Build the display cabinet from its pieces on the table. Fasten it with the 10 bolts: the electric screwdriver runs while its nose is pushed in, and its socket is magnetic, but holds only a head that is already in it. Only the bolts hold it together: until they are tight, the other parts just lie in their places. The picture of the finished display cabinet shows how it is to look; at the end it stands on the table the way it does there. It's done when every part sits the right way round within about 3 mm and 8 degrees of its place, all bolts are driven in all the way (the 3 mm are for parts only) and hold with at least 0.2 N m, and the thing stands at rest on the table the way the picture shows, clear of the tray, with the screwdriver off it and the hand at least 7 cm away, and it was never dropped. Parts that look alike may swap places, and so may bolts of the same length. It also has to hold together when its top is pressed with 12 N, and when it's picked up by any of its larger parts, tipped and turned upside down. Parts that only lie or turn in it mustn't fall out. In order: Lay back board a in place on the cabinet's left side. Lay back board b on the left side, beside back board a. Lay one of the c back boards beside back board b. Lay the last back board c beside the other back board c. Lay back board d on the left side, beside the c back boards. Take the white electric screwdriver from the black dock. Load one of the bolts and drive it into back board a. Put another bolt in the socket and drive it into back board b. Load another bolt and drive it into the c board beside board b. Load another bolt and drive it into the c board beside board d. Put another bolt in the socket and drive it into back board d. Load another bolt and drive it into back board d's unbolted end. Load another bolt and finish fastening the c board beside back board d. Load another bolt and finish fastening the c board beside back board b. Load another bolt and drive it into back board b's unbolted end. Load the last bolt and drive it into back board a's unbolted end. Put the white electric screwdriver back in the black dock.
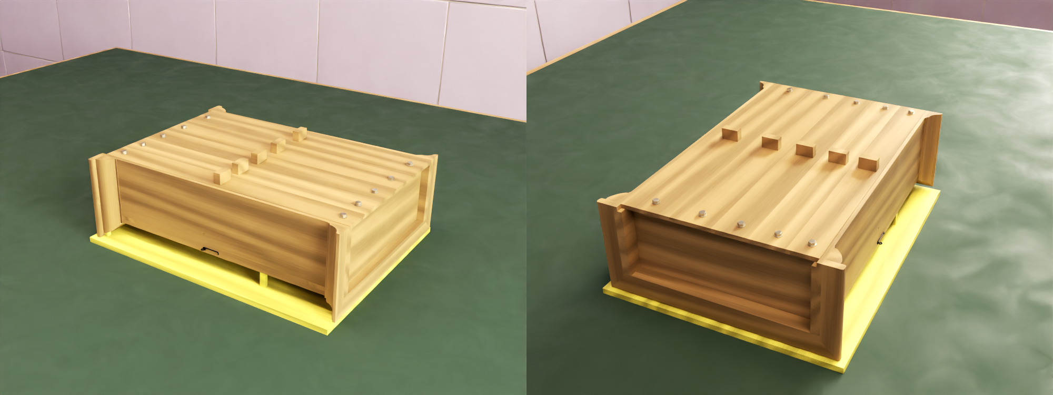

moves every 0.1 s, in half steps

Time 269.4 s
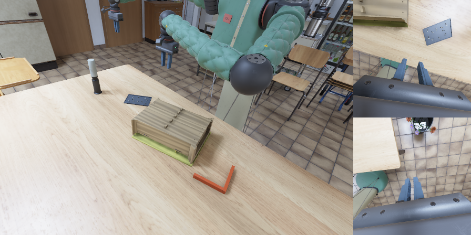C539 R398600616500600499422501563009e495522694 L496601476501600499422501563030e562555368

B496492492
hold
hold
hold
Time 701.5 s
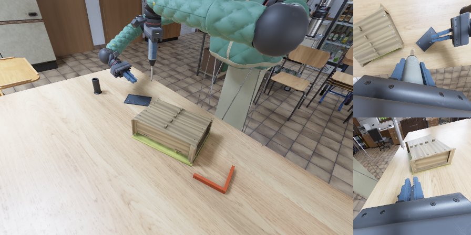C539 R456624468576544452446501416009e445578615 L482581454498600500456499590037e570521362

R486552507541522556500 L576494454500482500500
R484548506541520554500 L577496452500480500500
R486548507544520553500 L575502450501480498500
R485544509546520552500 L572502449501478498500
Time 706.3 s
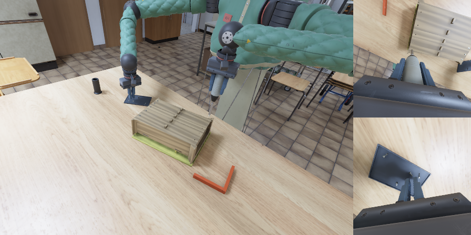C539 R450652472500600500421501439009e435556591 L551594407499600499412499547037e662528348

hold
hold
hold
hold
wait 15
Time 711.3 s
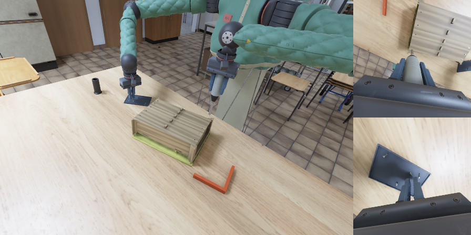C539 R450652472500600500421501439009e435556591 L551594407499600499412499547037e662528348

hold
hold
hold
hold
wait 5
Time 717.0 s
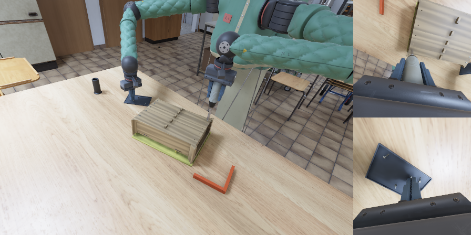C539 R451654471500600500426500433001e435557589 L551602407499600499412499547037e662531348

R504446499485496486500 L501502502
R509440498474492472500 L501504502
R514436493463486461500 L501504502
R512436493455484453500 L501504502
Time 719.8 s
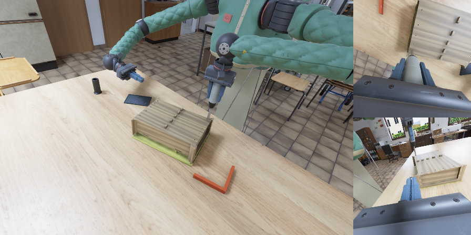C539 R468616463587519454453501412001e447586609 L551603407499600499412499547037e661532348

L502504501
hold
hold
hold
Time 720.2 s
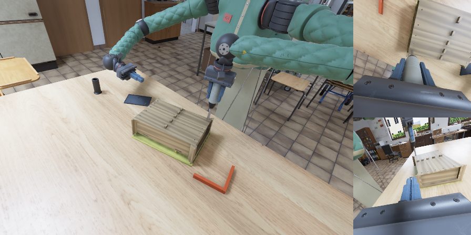C539 R468616463587519454453501412001e447586609 L551603407499600499412499547037e661532348

hold
L501504502
hold
hold
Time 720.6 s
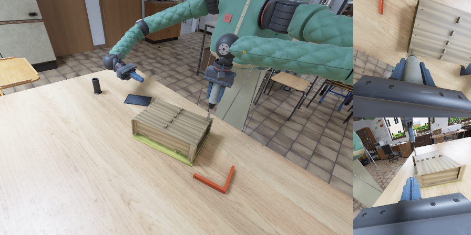C539 R468616463587519454453501412001e447586609 L551603407499600499412499547037e661532348

L502502501
hold
hold
hold
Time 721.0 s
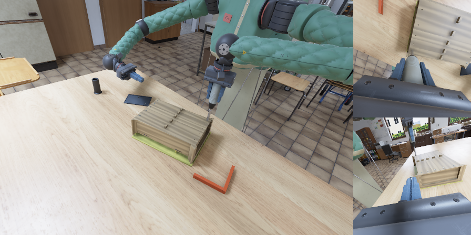C539 R468616463587519454453501412001e447586609 L551603407499600499412499547037e661532348

hold
L502500501
hold
hold
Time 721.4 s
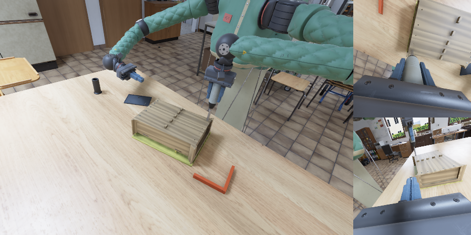C539 R468616463587519454453501412001e447586609 L551603407499600500412499547037e662532348

L502502501
hold
hold
hold
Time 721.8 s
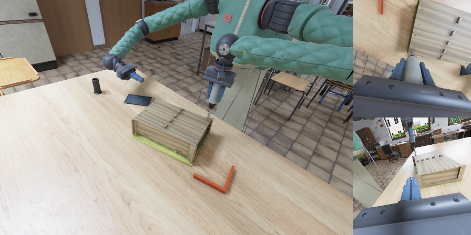C539 R468616463587519454453501412001e447586609 L551603407499600500412499547037e662532348

hold
hold
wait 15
L502498501
L501488502
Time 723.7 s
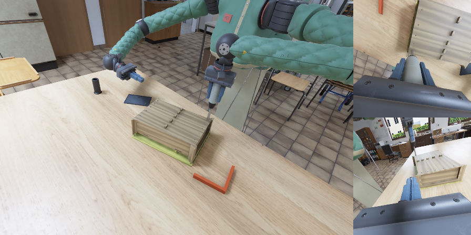C539 R468616463587519454453501412001e447586609 L551603407499600500412499547037e662532348

L501472502
L501448504
L496430509e483474495
L474428520
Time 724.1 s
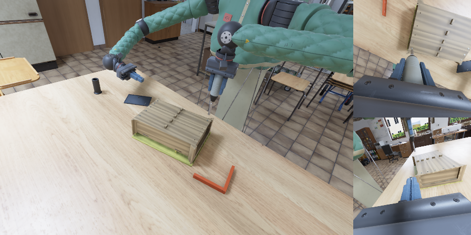C539 R468616463587519454453501412001e447585609 L550592408499600499412500547037e661529348

L450432532
L430454546
L420474551e376486490
L419484555
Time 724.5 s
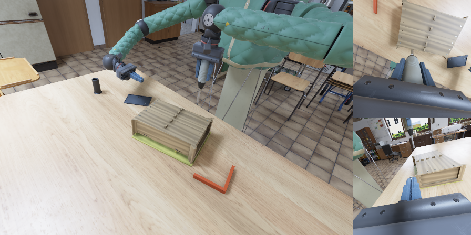C539 R468617463587519454453501412001e447586609 L536584416500600499412500547037e640524345

L421484556
L422482560
L422484560e379492513
Re501502488 L421484558
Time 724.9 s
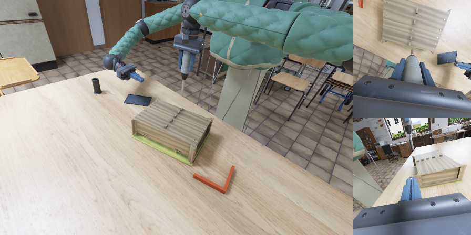C539 R468616463587519454453501412001e447586609 L518582428500600499412500547037e614522347

L417484555
L418486551
L418488551
L419482549
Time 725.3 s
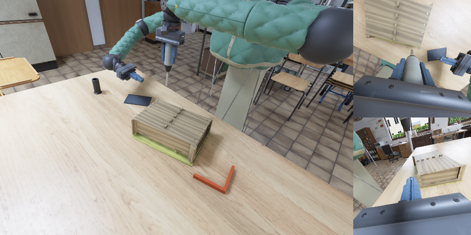C539 R468616463587519454453501412001e447585609 L497579441500600499412500547037e590520353

L420480551
L424482554e406496541
L423484556
L428484551
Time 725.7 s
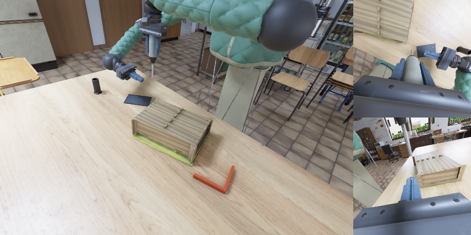C539 R468616463587519454453501412001e448585609 L481576452500600499412500547037e569518362

L437488541
L448490532e445502537
Re497508487 L460494527
R504496499 L475496518
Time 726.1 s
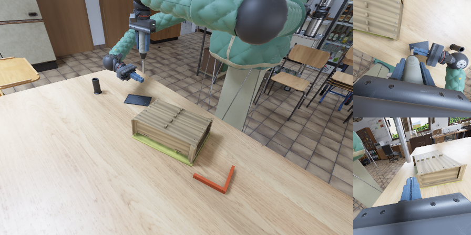C539 R468617463587519454453501412001e447586609 L469576460500600499412500547037e557517370

L485496510
L497502503
hold
hold
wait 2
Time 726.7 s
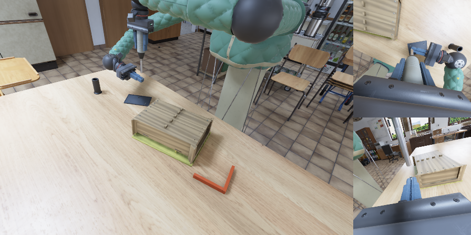C539 R468616463587519454453501412001e447585609 L466576461499600499412500547037e555517372

hold
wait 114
L502498494505490497500
L500500485515472491500
L497506479520458487500
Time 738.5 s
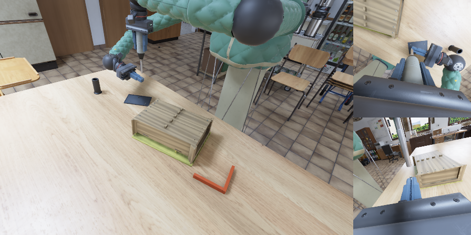C539 R468616463587519454453501412001e447585609 L466577460502600504408501538037e556519370

L495512474524448481500
L493518473522448479500
L490524475518452478500e503542497
L494522484513466483500
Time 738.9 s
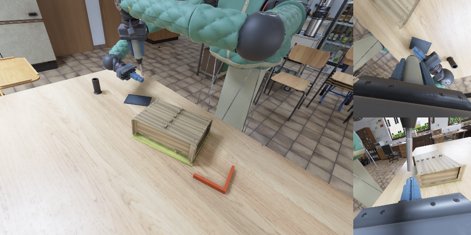C539 R468616463587519454453501412001e447585609 L463582454513596523401513502037e559528368

L500516494
L502508499
L504502499499500502500
L506500502
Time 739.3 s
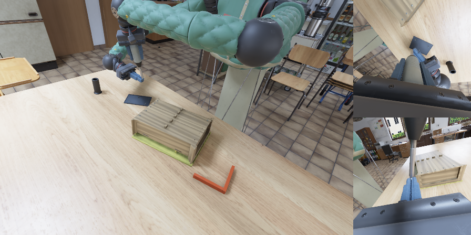C539 R468616463587519454453501412001e447585610 L463585454514595526401516496037e560530368

R502496499 L507498506495500503500
L510496517486500507500
L516492527476500512500
L520492532471500515500e475460518
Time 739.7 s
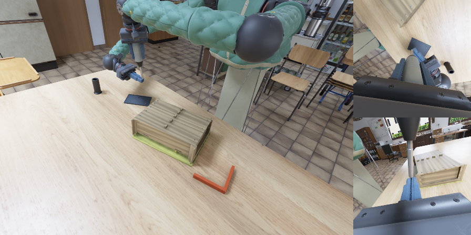C539 R468617463587519454453501412001e447585610 L465585457509598516401510494037e558526369

L522494535469500517500
L518498527476508512500
L510502511490524506500
L502500499500534500500
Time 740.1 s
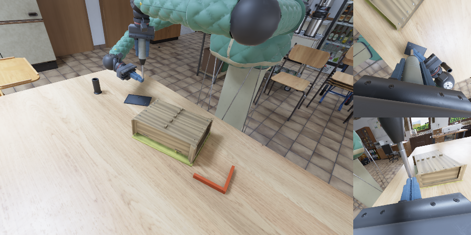C539 R468617463587519454453500412001e447584609 L467584462499600499400499501037e554519372

L502500499501536498500
L502498501500536500500e493506504
Re501512490 L503498503502538501500
L503498503502538501500e498512501
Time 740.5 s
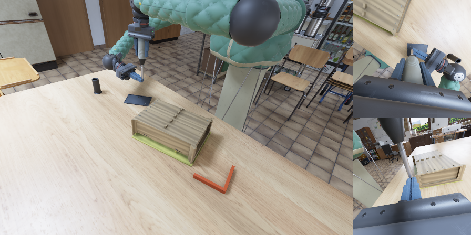C539 R468616463587519454453501412001e447584609 L467584462500600499403500525037e554519372

L504498501502536501500
L502494501502536501500
L504500499502536501500
L504496501502536501500
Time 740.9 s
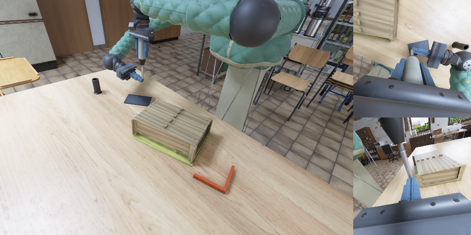C539 R468616463587519454453500412001e447585609 L467584462499600499414500551037e554520371

L504496501502536501500e495506503
Re499508487 L504496501502536501500
L504496501502536501500e497510503
L504496501500536500500
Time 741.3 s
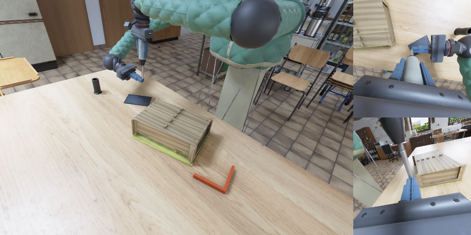C539 R468617463587519454453501412001e447586610 L467585462499600499434500575037e555520371

L502490501500536500500
L504494501502536501500
L506496500502536501500
L504496501502528501500
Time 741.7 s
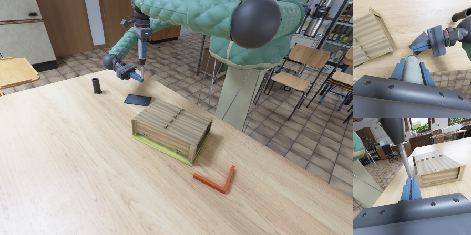C539 R468616463587519454453500412001e447586610 L467584462498600499454500589037e555520371

L502498501
L502498501502502499500
Le495504503
hold
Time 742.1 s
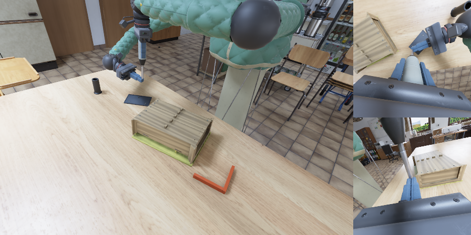C539 R468616463587519454453501412001e447586610 L467584462499600499463500593037e555520371

hold
hold
hold
hold
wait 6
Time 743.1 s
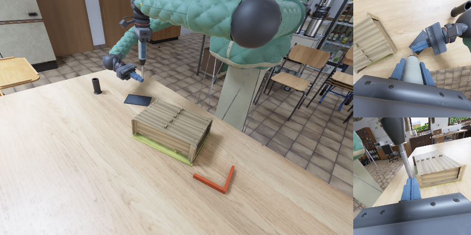C539 R468616463587519454453500412000e447585609 L467584462499600499462500593037e555520371

hold
hold
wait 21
R504498499500500500514
R504498499500500500509
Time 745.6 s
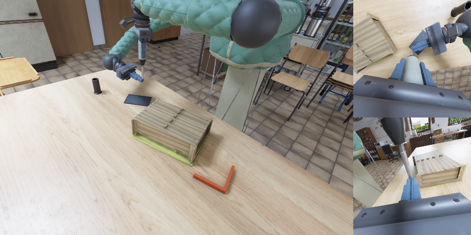C539 R468616463587519454453500412000e447586609 L467584462499600499462500593037e555520371

hold
hold
R499496502 L504494499
R490494506 L512488495
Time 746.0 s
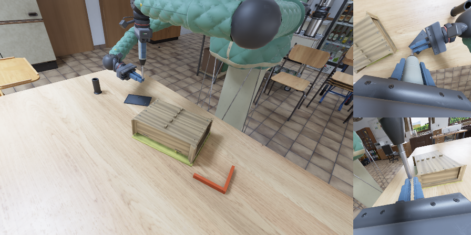C539 R468616463587519454453501412009e447586609 L467584462499600500462499593037e555520371

R481494509 L520484489
R469496515 L532482480500498500500
R461500514501506504500 L543482470500496500500
R465508505507522512500 L558482462500492500500
